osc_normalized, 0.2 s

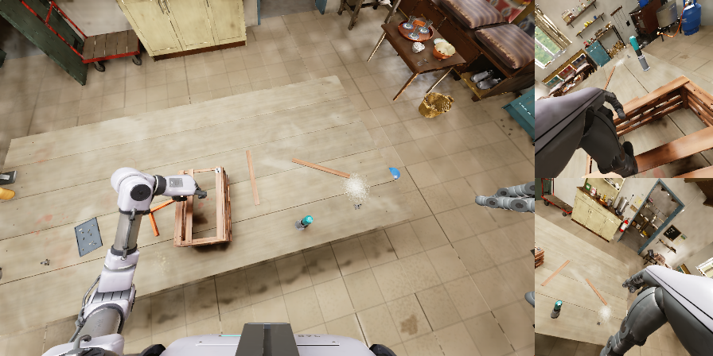R 217 -312 629, 1 0 -100, 100 0 1, 96, tips 15 -12 123, 26 105 124, 5 106 125, -16 106 122, -40 102 103. L 392 285 202, -4 1 -100, -27 96 2, 24, tips 16 -19 108, 23 -73 109, 5 -43 74, -11 -40 66, -27 -37 59. Base. Head 0 69. Camera 216 0 869, 36 0 -93, 0 -100 0

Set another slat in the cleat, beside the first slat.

[0.000, 0.000, 0.000, 0.000, 0.000, 0.000, -1.00, 0.000, 0.000, 0.000, 0.000, 0.000, 0.000, 0.000, 0.000, 0.000, 0.000, 0.000, 0.000, 0.000, 0.000, 0.000, 0.000, 0.000, 0.000, 0.000, 0.000, 0.000, 0.50, 0.000, 0.000, 0.000, 0.000, 0.000, 0.000, 0.000, 0.000, 0.000, 0.000, 0.000, 0.000, 0.000, 0.000, 0.000, 0.075, -0.274, -0.003, 0.000, 0.000]
